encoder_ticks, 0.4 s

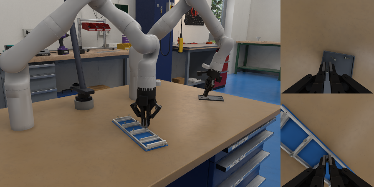R joints 65 51 39 88 -37 54 -72, 449 32 49, 0 0 -100, 85 53 0, 6. L joints -39 46 13 94 -10 57 11, 345 636 44, -19 -20 -96, -71 70 0, 7. Camera 1093 -584 408, -71 65 -26, 67 74 1
2786,2632,2489,3053,1626,2662,1228,6,1605,2570,2195,3123,1935,2697,2169,7

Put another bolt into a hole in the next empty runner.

2820,2666,2568,3043,1554,2704,957,0,1605,2570,2195,3123,1936,2697,2169,9
